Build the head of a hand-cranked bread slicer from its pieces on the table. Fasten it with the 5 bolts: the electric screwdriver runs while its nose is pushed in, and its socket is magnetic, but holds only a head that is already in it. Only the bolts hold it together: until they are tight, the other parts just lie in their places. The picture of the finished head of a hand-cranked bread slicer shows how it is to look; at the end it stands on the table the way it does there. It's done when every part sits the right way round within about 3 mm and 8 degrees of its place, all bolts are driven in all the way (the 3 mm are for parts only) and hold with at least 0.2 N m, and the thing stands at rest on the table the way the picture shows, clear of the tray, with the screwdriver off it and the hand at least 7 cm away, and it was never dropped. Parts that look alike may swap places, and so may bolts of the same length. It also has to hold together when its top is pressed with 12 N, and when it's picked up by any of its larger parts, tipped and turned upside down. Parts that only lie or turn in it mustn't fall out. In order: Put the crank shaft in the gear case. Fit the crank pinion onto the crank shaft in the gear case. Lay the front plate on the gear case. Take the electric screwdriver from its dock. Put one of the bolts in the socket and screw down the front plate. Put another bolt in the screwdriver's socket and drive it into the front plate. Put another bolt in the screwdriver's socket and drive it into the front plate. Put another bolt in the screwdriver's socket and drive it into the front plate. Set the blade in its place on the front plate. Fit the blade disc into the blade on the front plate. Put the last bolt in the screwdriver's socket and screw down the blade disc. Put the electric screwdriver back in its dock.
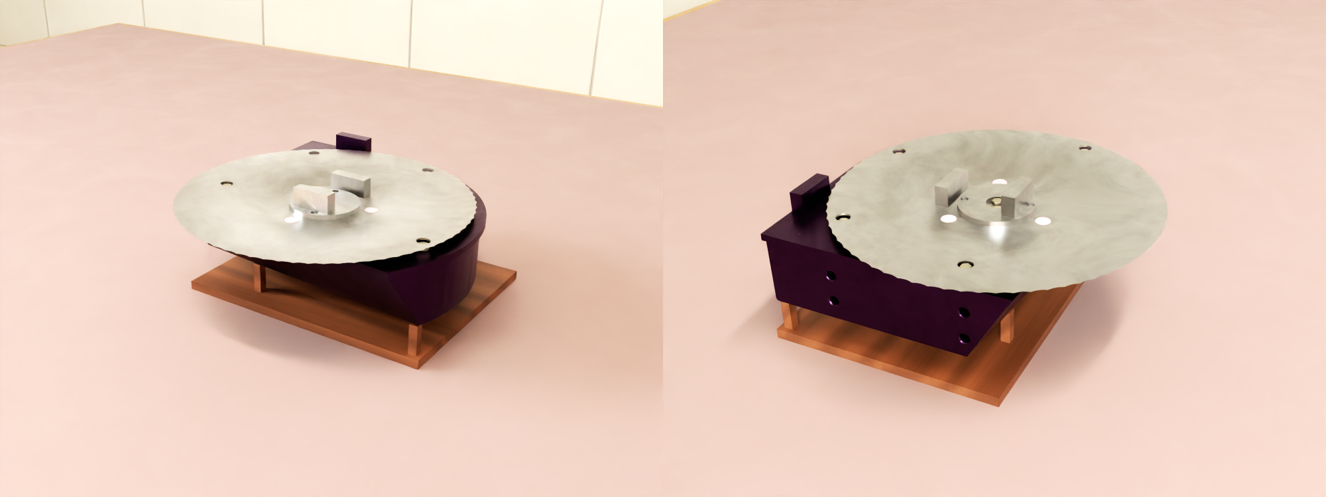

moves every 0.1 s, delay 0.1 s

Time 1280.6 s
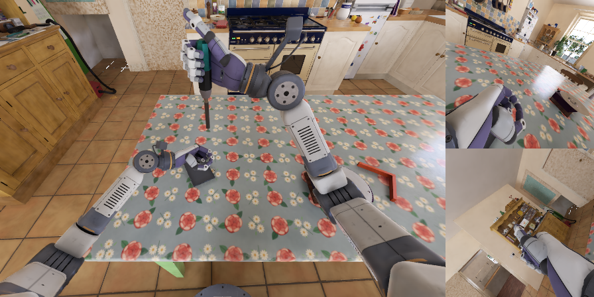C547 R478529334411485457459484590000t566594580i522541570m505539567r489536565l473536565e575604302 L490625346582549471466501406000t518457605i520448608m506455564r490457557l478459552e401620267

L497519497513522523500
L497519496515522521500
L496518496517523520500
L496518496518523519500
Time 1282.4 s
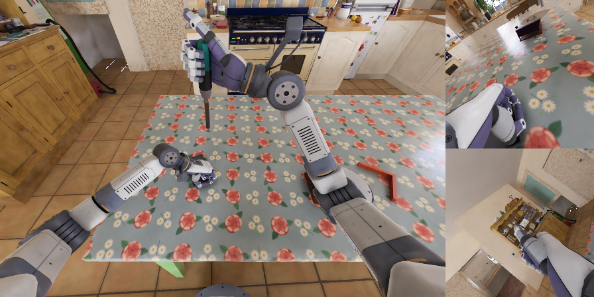C547 R478529334411485457459483590000t566594580i522541570m505539567r489536565l473536565e575603302 L483653343508598484411500454000t518457605i520448608m506455564r490457557l478459552e402611281

L498504504t503480486i504519485l501500500
Rr500501496 L496502506t503480485m500500499r500500499l500500499
L495501508t504480485i505520485m500499498r500500498
L494501511l500499499
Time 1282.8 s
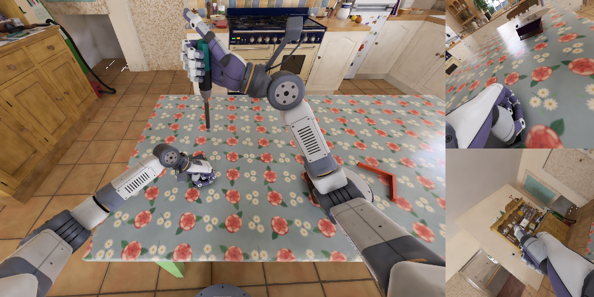C547 R478529334411485457459483590000t566594580i522540570m505538567r489536565l473536565e575604302 L482654344508598484411500454000t517456605i519448607m506456565r490457558l479459553e402612282

Rm500502495 L492502514r500499499l500499499
Ri500501495r499501496 L489503516t503483488i504516488
L488505518
L488505519m500500501r500501500l501501501
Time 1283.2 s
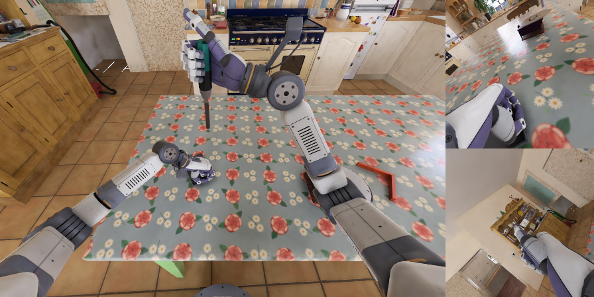C547 R477528334411485457459483590000t566594580i522540570m505538567r489536564l473536565e574604303 L481654348509598484411501455000t518457606i519449608m506455563r490457556l478458551e403611284

L488503519t503481487i504517487
L491503515
L490503516t503482488
L491503514t503483488i504516488
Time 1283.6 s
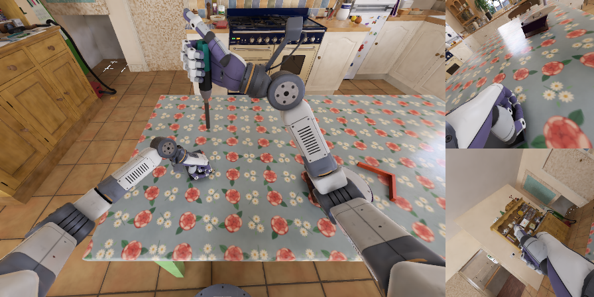C547 R478528334411485457459483590000t566594580i522540569m505538567r488536564l473536565e575604303 L478654353508598484411500455000t518457606i519449608m506455564r490458557l479459552e404609286

L491501513t502484489i503515489
L492498511r500500501
L495493507m500501501
L499489501500499500500t502485490i503514490
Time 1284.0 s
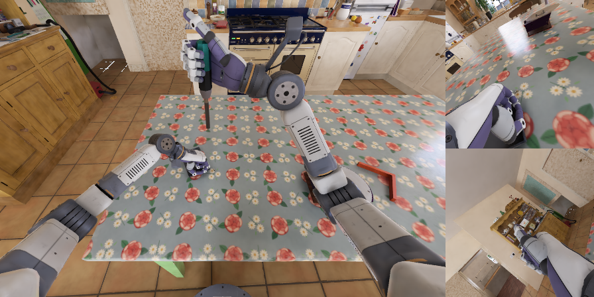C547 R478528334411485457459483590000t566594580i522540569m505538567r488536564l473536565e575604302 L475653357508598484411500455000t518457606i519449608m506455564r490458557l479459552e405608288

L507487498500498500500t502487491i503512491m500501501r500500501l500500501
L516490499500495500500t501495495i501505495m500501504r500500502
L523493502500493500500t500506500i499494499m500500505r500502507l501501505
L524497504500492500500t500510500i499491500m500500504r500501505l500501504
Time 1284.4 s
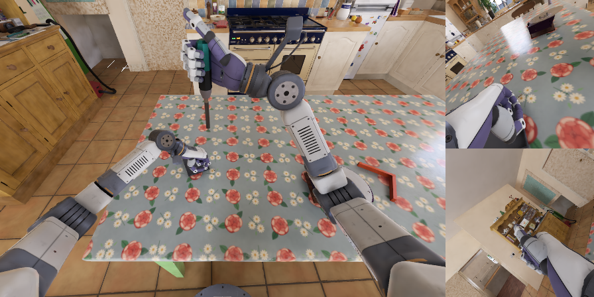C547 R478528334411485457459483590000t566594580i522540569m505538567r488536564l473536565e575603302 L478649357509598485413500451000t518457606i519449608m506456566r490458558l478459553e405608289

L522499504500493500500t500510502i499491501m500500502r500501502
L516503503500495500500t500507501m500500502r500500502l500500502
L510505502500497500500m500500502
Lt500501500m500500502l500500502
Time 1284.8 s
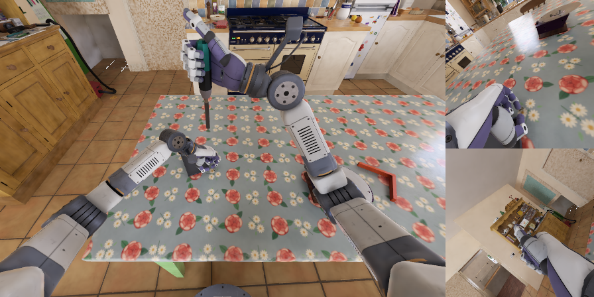C547 R478528334411485457459483590000t566594580i522540569m505538567r488536564l473536565e575603302 L487648359510598485418500443003t518466606i518440608m506457570r490459563l478460557e410609290

L501501500m500500502r500500502
Lm500500502
Lm500500502l501501501
hold
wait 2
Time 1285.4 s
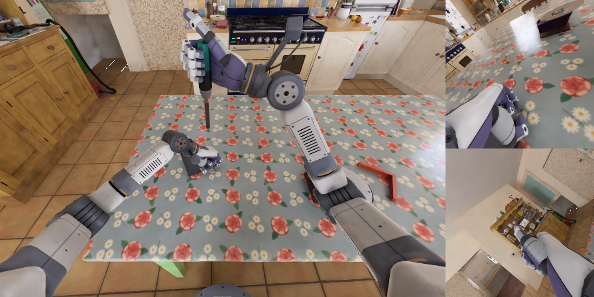C547 R478529334411485457459483590000t566594580i522540569m505538567r488536564l473536565e575604302 L488649359510598485419500442005t517467606i518439608m507457574r490459566l479461560e411609291

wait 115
L501502503500496500500
L502505506500490500500
L503508507500487500500
L503508506501489500500
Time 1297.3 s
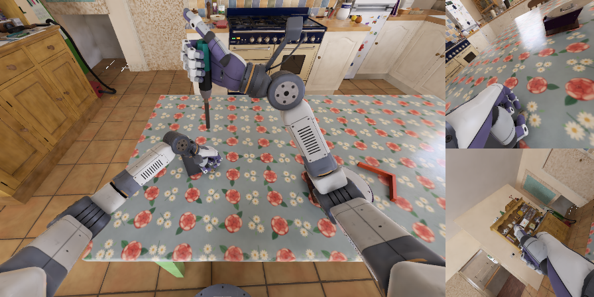C547 R478529334411485457459484590000t566594580i522540569m505538567r488536564l473536565e575603302 L489651361512598486424500435005t517467606i518439608m507457574r490459566l479461560e412610290

L502508504501493500500
L500507502500497500500
L500506500
hold
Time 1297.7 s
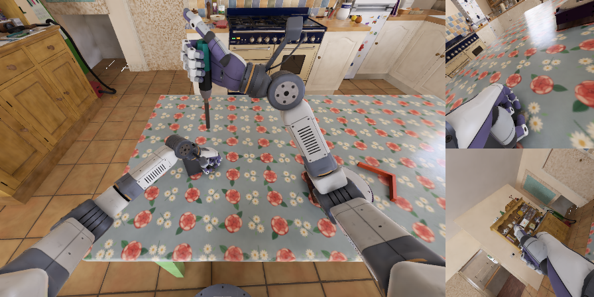C547 R478529334411485457459483590000t566594580i522540569m505538567r488536564l473536565e575604302 L489654363513598488430500428005t517467606i518439608m507457574r490459566l479461560e413612289

hold
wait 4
L500501500
L500503500
L500504499
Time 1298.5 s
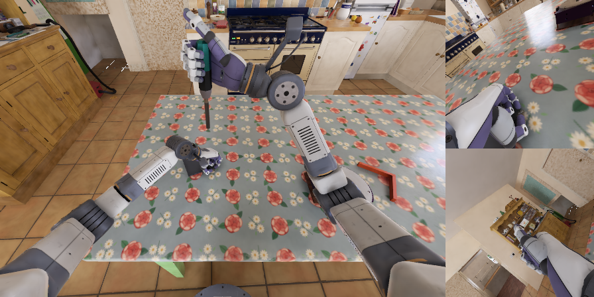C547 R478529334411485457459483590000t566594580i522540569m505538567r488536564l473536565e575604302 L489655362513598488430500428005t517467606i518439608m507457574r490459566l479461560e413612289

L500504499
hold
Li500501500
L500505499t500497499i500503499m500500499r500500499l500500499
Lt501495498i501505498m500500497r500500497l500500497
L500504499t501494498i501505498
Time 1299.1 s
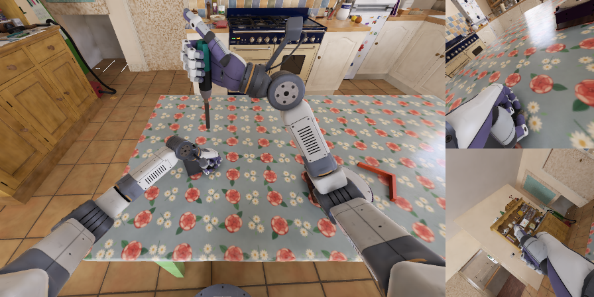C547 R478529334411485457459483590000t566594580i522540569m505538567r488536564l473536565e575604302 L489655363513598488430501428004t517467606i518439608m507457574r490459566l479461560e414612289

Lm500500497r500500497l501500497
L500503500i500503499m500500497r500500497l501499497
Lt500498500m500500497
Lt500498500m500500497r500500497l500500498
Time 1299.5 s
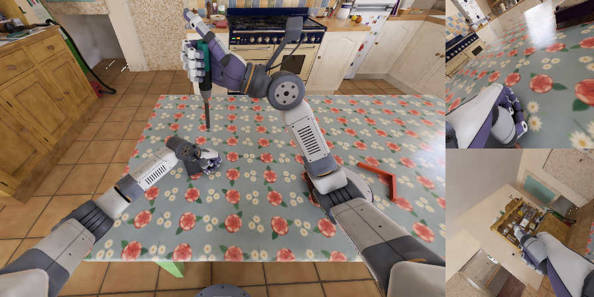C547 R478529334411485457459484590000t566594580i522540569m505538567r488536564l473536565e575604302 L489655362513598488430500428000t518462604i519444605m507457570r490460562l480461556e414613289

L500503500t500498500i500502500m500500497r500500497l500500498
L500504500t500498500m500500497l500500498
Lt500498500m500500497r500499497l500499498
Lt500497500i500502500
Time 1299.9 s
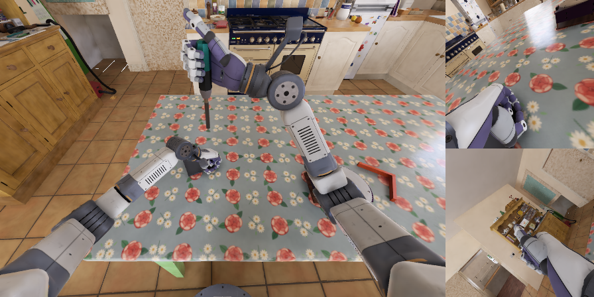C547 R478528334411485457459483590000t566594580i522540569m505538567r488536564l473536565e575604302 L489655363513598488430500428000t519461604i519446605m507457566r491460559l479460553e414613289

Lm500499498
Lr499499499l500499499
Lm500499499
Lr499499499
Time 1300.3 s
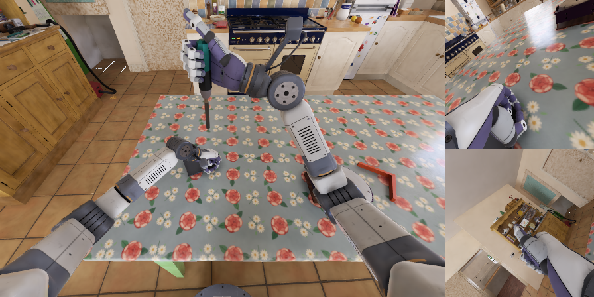C547 R478528334411485457459483590000t566594580i522540569m505538567r488536564l473536565e575604303 L489655363513598488430501428000t519460604i519446605m507456563r490459557l479459552e414613289

Lr500499499l500499500
hold
Lr500499499
Le507509495
Lt500496499i501503499
L500501500
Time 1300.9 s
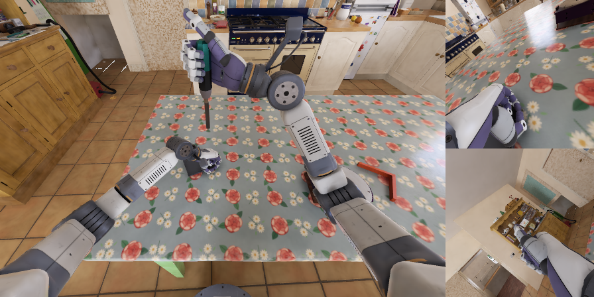C547 R478528334411485457459483590000t566594580i522540569m505538567r488536564l473536565e575603303 L489655363513598488430501428000t519460604i519446606m507455563r490457556l478458551e415614288

L500497500
L500491500t500496499i500504499
L500486499t500495498i500505498
L500488499
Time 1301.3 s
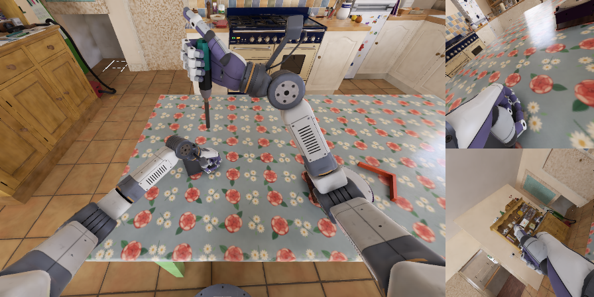C547 R478528334411485457459484590000t566594580i522540569m505538567r488536564l473536565e575603302 L489654362513598488430500428000t518460605i520446606m507455563r490457556l478458551e415614288

Li501505497
hold
hold
hold
